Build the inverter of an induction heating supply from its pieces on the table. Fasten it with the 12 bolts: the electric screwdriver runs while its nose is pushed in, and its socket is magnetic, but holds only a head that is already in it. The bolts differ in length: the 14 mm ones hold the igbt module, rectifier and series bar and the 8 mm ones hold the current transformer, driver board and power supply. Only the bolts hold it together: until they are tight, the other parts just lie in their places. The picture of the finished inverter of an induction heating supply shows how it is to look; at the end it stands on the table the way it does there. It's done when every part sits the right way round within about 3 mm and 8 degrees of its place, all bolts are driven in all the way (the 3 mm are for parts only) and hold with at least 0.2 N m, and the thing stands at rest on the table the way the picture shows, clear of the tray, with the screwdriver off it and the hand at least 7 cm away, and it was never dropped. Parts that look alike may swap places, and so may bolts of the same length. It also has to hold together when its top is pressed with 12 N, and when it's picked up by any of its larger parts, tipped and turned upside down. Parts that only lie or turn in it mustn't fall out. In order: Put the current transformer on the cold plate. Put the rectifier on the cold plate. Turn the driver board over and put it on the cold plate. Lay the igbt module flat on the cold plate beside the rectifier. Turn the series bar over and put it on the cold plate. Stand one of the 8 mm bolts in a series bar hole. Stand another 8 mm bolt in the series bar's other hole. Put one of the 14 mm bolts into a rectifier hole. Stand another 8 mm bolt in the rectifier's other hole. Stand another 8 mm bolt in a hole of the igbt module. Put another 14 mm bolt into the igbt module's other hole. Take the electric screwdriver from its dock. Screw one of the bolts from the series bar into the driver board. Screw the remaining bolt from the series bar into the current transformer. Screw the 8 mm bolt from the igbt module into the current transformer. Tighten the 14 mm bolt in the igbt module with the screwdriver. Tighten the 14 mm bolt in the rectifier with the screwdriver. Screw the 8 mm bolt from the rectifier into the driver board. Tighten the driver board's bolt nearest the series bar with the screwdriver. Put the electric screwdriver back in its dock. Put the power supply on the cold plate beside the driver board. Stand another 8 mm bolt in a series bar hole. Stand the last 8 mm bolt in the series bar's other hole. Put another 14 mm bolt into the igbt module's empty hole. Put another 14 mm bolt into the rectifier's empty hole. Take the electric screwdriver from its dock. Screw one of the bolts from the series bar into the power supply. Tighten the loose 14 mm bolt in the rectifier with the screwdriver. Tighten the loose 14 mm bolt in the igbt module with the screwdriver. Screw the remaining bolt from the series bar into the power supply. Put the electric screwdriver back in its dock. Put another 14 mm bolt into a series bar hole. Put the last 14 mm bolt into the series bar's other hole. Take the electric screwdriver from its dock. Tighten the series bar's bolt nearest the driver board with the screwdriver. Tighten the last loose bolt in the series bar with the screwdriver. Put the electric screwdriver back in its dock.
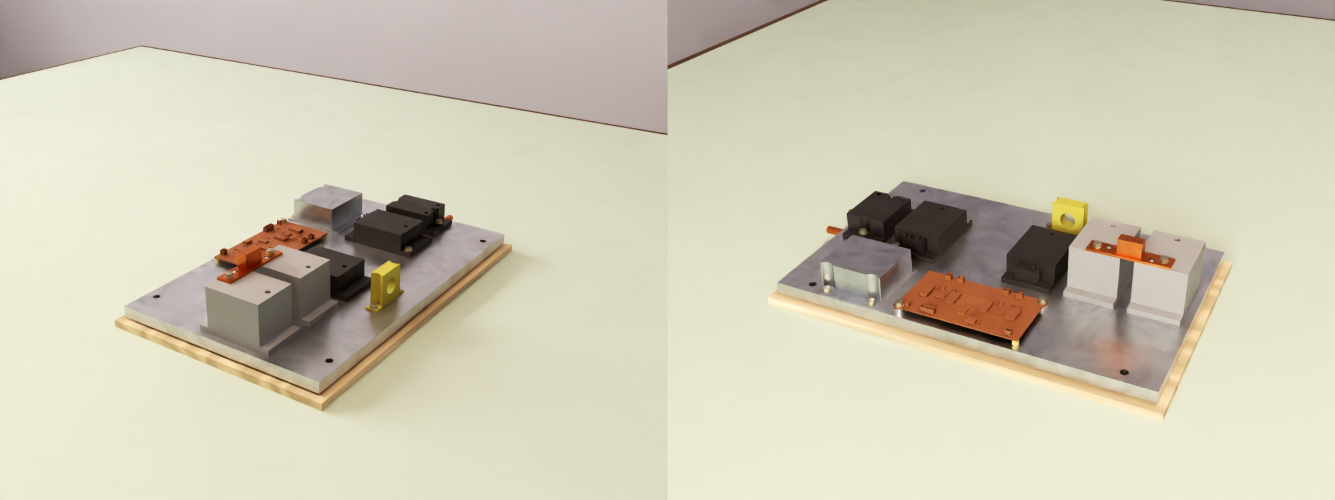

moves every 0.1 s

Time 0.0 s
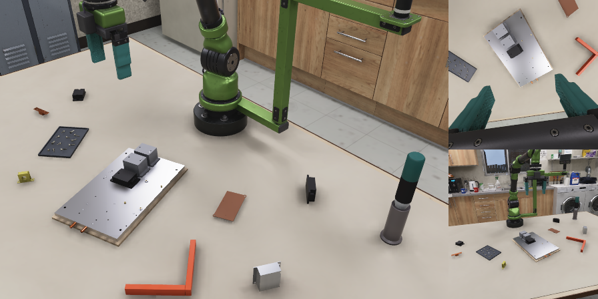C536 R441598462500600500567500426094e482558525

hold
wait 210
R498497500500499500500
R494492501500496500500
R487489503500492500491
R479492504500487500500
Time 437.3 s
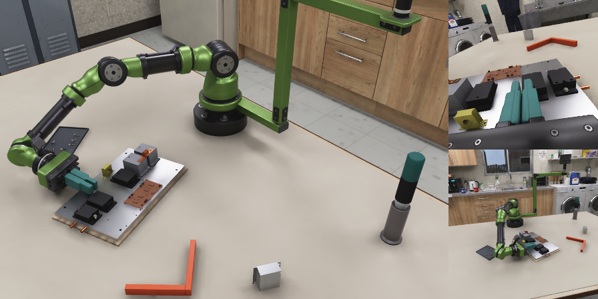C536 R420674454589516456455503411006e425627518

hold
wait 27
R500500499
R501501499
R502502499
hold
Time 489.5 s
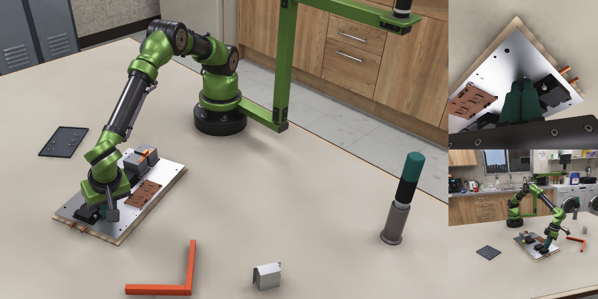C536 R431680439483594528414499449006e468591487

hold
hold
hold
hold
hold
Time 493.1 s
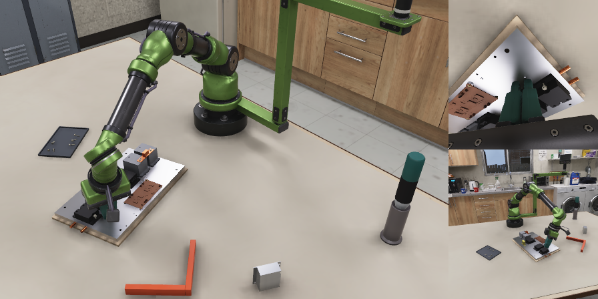C536 R431680439483594528414499449006e468591487

hold
hold
hold
hold
hold
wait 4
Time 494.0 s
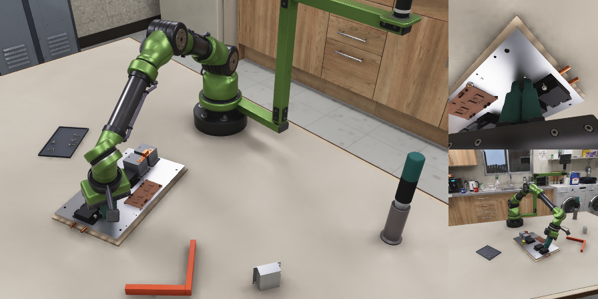C536 R431680439483594528414499449006e468591487

hold
hold
hold
hold
hold
hold
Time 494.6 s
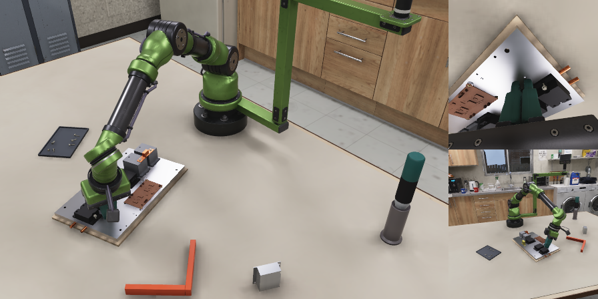C536 R431680439483594528414499449006e468591487

hold
hold
hold
hold
hold
hold
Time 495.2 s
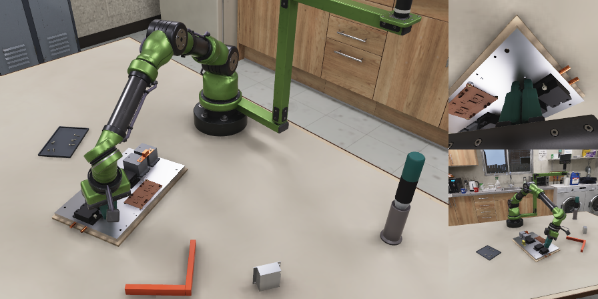C536 R431680439483594528414499449006e468591487

hold
hold
hold
hold
hold
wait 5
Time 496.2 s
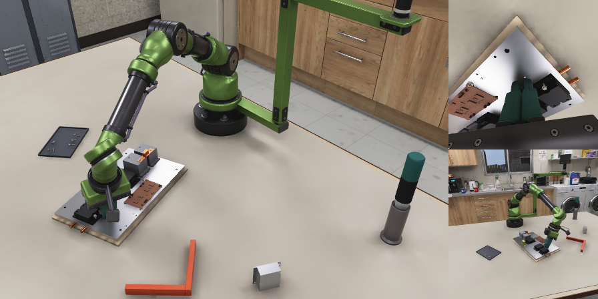C536 R431680439483594528414499449006e468591487

hold
hold
hold
hold
hold
hold
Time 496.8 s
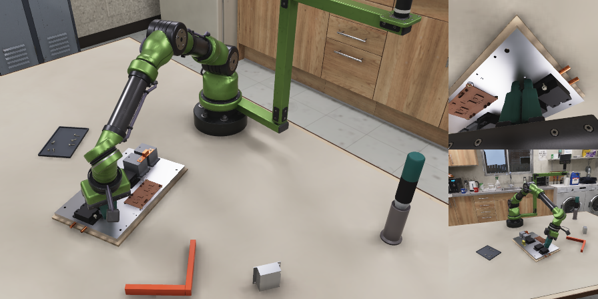C536 R431680439483594528414499449006e468591487

hold
hold
hold
hold
hold
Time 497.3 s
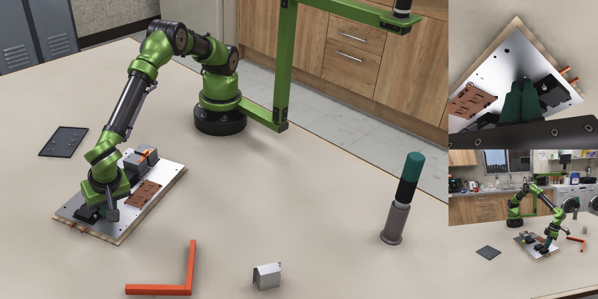C536 R431680439483594528414499449006e468591487

hold
hold
hold
hold
hold
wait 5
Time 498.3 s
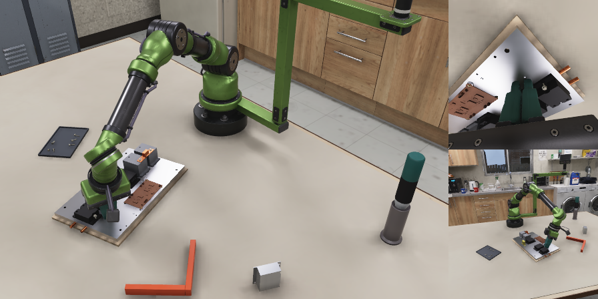C536 R431680439483594528414499449006e468591487

hold
hold
hold
hold
hold
hold
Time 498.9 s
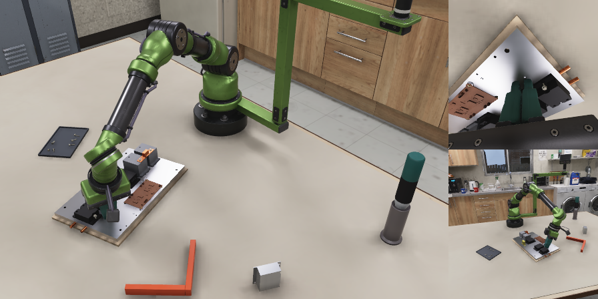C536 R431680439483594528414499449006e468591487

hold
hold
hold
hold
hold
hold
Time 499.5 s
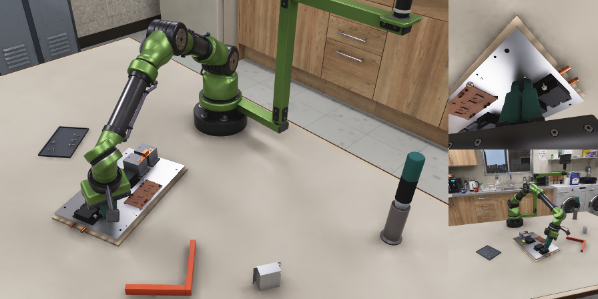C536 R431680439483594528414499449006e468591487

hold
hold
hold
hold
hold
hold
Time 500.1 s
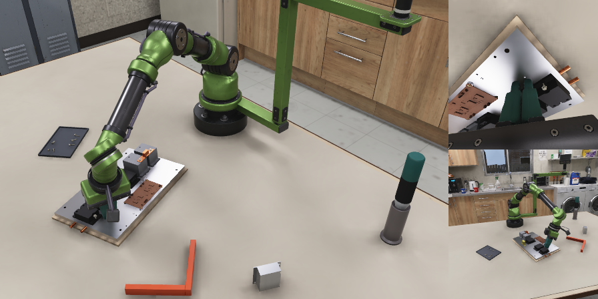C536 R431680439483594528414499449006e468591487

hold
hold
hold
hold
hold
hold
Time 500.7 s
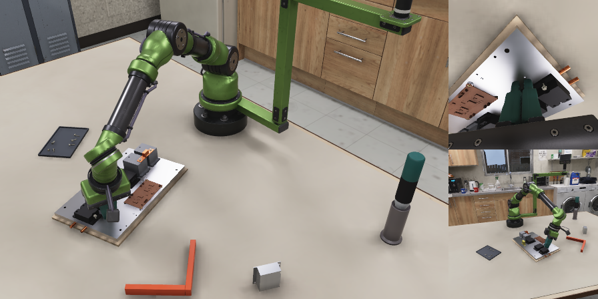C536 R431680439483594528414499449006e468591487

hold
hold
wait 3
R500500499500500500514
R500500499500500500505
hold
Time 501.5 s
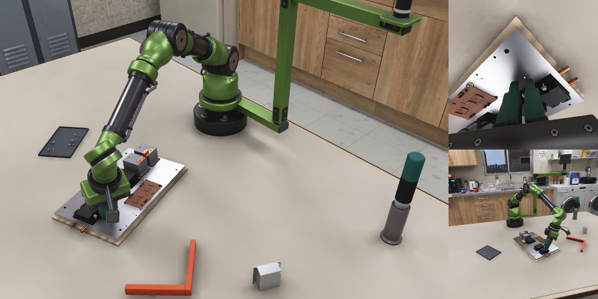C536 R431680438483594528414500449017e468591487

R501501500
hold
hold
R500500500
R502492500
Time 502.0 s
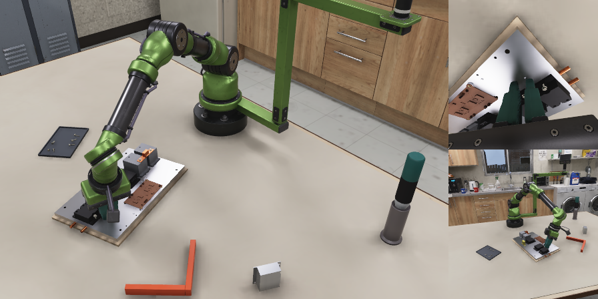C536 R431680438483594528414500449011e468591487

R505481498
R507469496499500499500
R509461495499499499504e505485509
R513456491498498498500
R516454487498498498507
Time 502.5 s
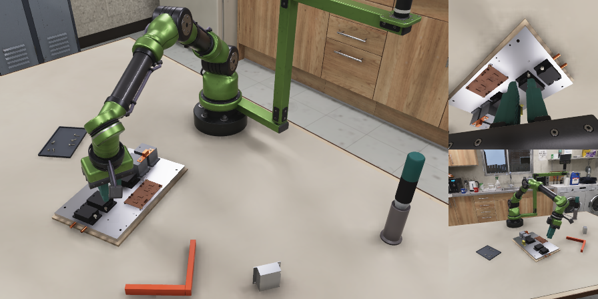C536 R436661435484596525415500447018e471585490

R523457483497497497500
R528461481496496496505
R534466479495496495500
R538470479495496495505
R542473479496496495500
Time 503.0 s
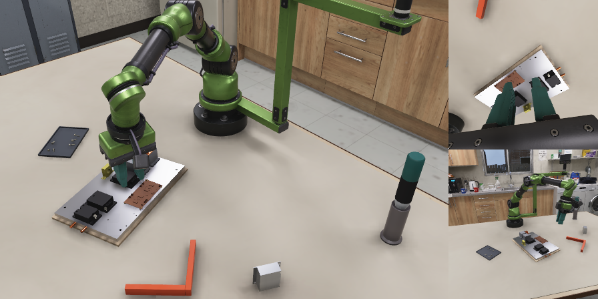C536 R453641425490598516419502441028e478581491

R544475481496496495505
R547479484496496496500
R549481486496496496504
R550484489496496496500
R550485492496497496504
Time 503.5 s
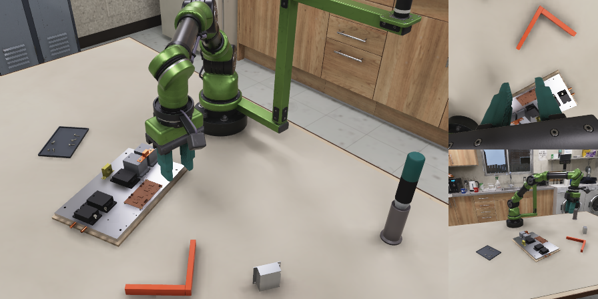C536 R479631417497600509424503435041e487580489

R551487494496497496500
R553488495496496496504
R553489497496496496500
R553490498496497496505
R553491499496497495500
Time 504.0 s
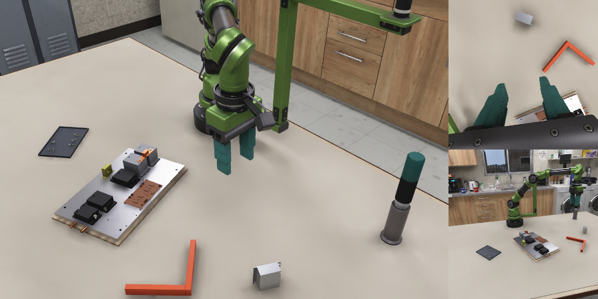C536 R508625415504600501428504430050e496577491

R553492500496497496504e513497503
R553494502496497496500
R553495503496496496503
R553496505496496496500
R553496505496496496500e513500502
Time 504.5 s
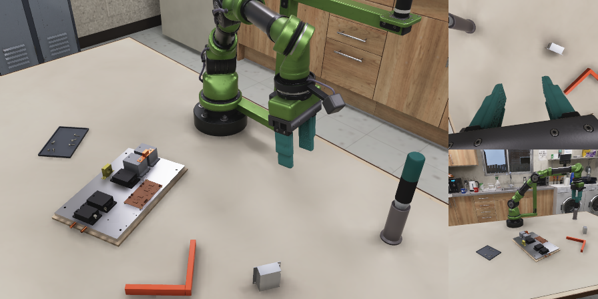C536 R537622417511599494434503425057e505576493

R553497506496496495500
R552499507495497495500e507502499
R552501511495496495500e504501500
R550502513495496495504e503500501
R550504517495495495500
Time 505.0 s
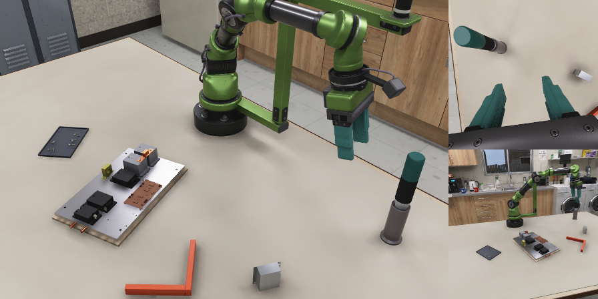C536 R565622422520597487440502420057e509577493

R548508520494495495500e502495506
R544513520495496494500e498497503
R538518517496496495497
R527519509497497497500
R517516502
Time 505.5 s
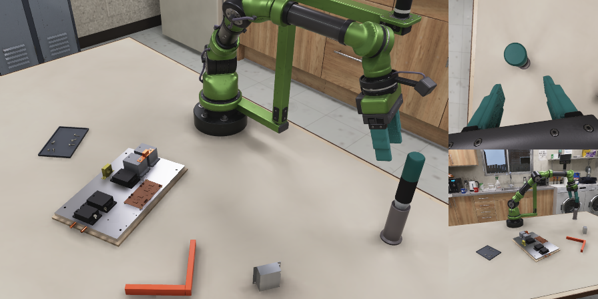C536 R584630430528594481445500416061e511576494

R508510499
hold
hold
hold
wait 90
R503504497
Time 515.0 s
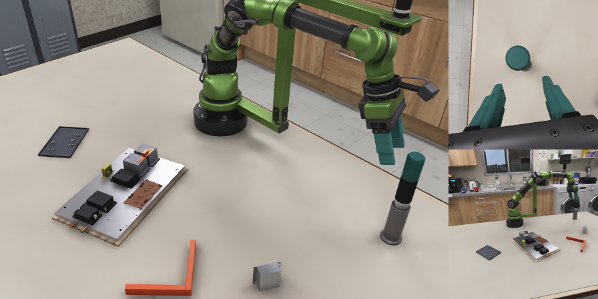C536 R586631430529594481445500416058e512577493

R510512493e505513489
R517519490e508523482
R520522488e512528480
R519522487
R516520488e514524488
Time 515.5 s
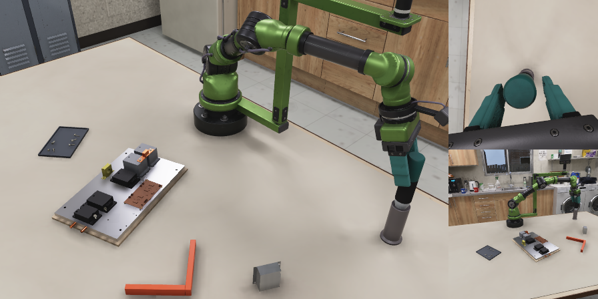C536 R594642424528594482445500416058e518589486

R514515491e510522489
R510511493499500499500e506520490
R507507495
hold
R501501500
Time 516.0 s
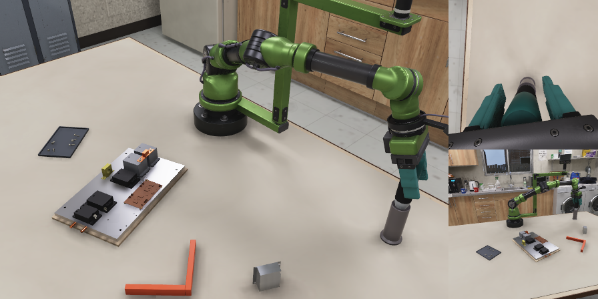C536 R598646421529594481445500416058e522597482

R500500500500500500460
R500500500500500500460e499503498
R500500500500500500460
hold
R500500500500500500460
R500500500500500500460
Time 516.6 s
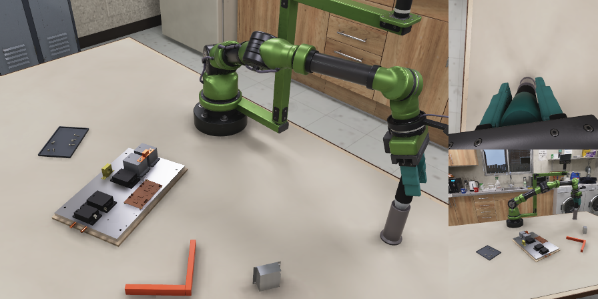C536 R598646421529594481445500416038e521598481

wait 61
R500498500
R498492501500500499500
R496483502499500497500
R494473502498500495500
R493467502499500495500
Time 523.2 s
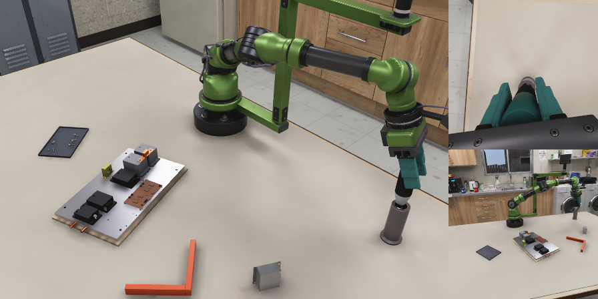C536 R597640422533592480445501416038e517594482

R492462502499500494500
R492462503498500494500
R492465503498500494500e484487505
R492470503499500495500
R487481505500503497500
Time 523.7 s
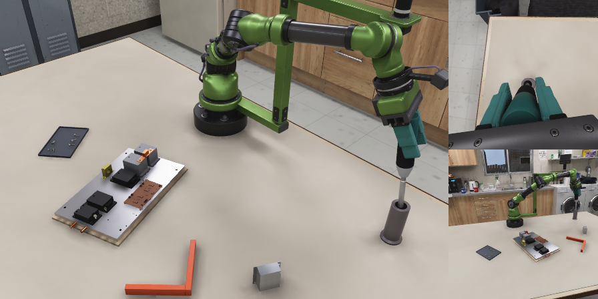C536 R592622423542588477446505416038e509586485

R481491509500507500500
R469496514501510501500
R459498518501513501500e460476520
R453499521502514502500e463469532
R452500524502513502500e477461549
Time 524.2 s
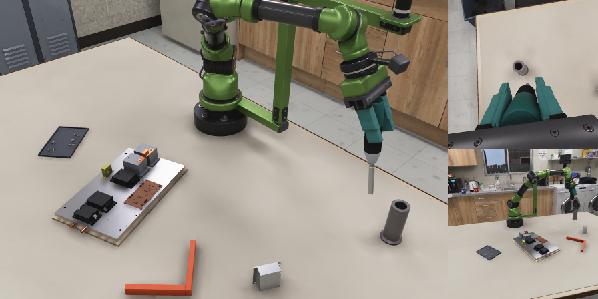C536 R575620431537588470430505428038e492574495

R450500523502512502500e485461557
R450499522502512501500e492468558
R450499522502511501500e501472560
R450500523502510502500e516476564
R450500522501510502500
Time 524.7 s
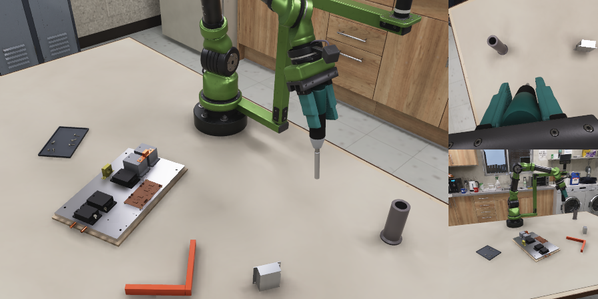C536 R548620444528590466417505445038e490556527

R451500522501510502500
R451501522502510502500e553499551
R451500522501509501500
R453498522500509500500
R452498521501509501500
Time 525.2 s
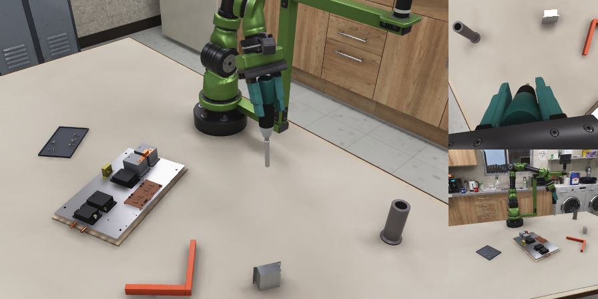C536 R522621455520591463408505462038e513556553

R452498522501509501500
R451499522501509501500
R450499521501509501500
R449499519502509501500
R449500518502510501500
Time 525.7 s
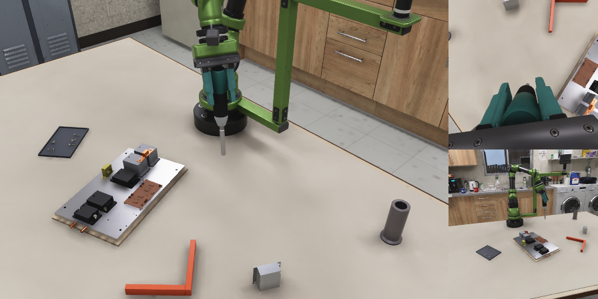C536 R496621467512592462402504478038e518558559

R448500518501510501500
R448500518501511501500
R449501518502511502500
R449502520502512502500
R451502522501513501500
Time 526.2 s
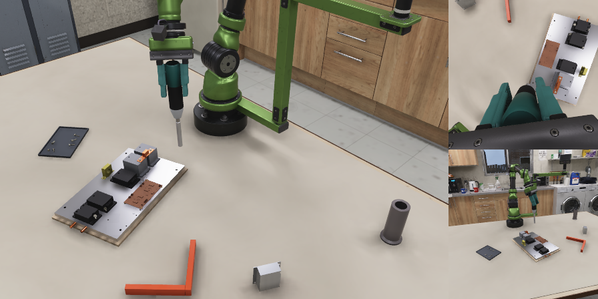C536 R468622477502593463400502499038e517557556

R456502523501513501500
R463503523502512502500
R474504517502510501500
R484504511501507501500
R493502505
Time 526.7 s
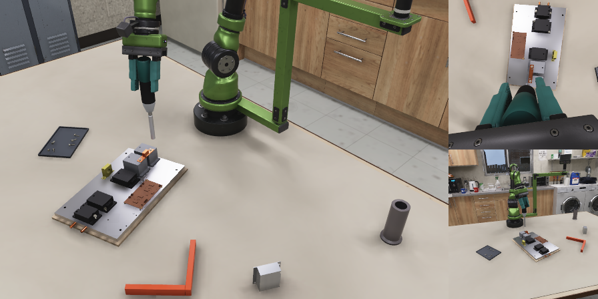C536 R451625487494594465402500519038e515556553

hold
R500498500
hold
hold
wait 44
R499500500
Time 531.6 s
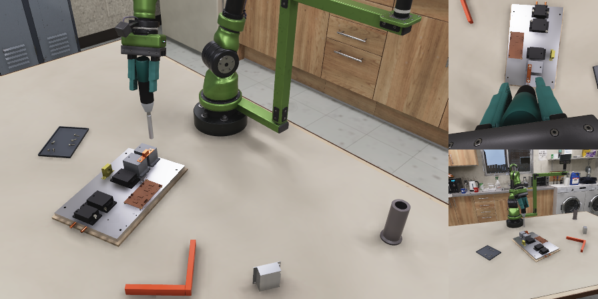C536 R451625487493594465402500519038e515556553

R498504497
R497509495
R497512495
R498511497
R499509499
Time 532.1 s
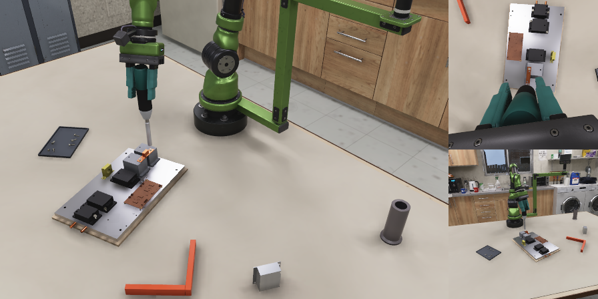C536 R449630485493594465402500519038e512555552

R500507500
R500504500
hold
hold
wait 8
R499500501
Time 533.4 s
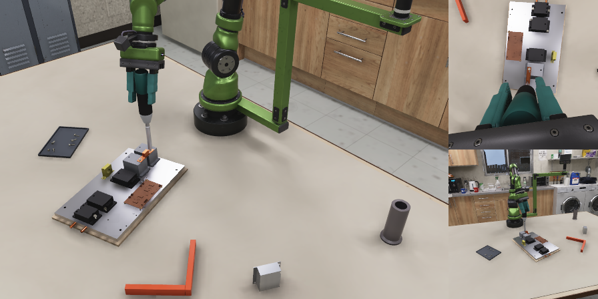C536 R449632485493594465402500519038e511555551

R499501501
R500502501
R501502500
R500503500
R500504500
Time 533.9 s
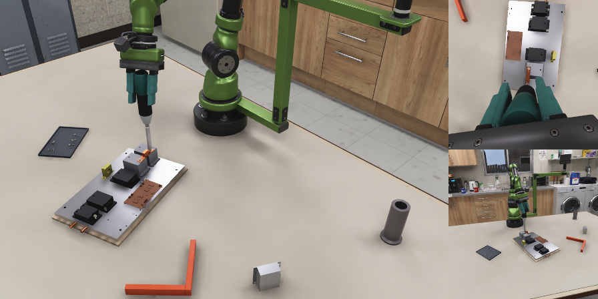C536 R449633485493594466402500519038e511555551

R500504500
R501504500
hold
hold
hold
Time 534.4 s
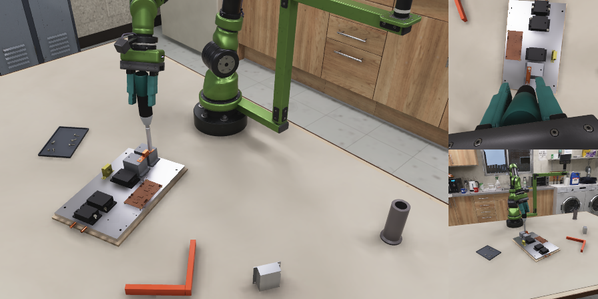C536 R449633485493594466402500519038e511555551

R500501500
hold
R500500500
R500499500
hold
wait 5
